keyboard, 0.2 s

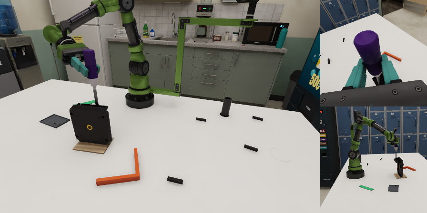R -232 172 583, 72 45 -52, -58 0 -81, 35. Camera 468, 1 47 89, 100 -3 0

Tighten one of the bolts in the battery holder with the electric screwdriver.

> f3 x10
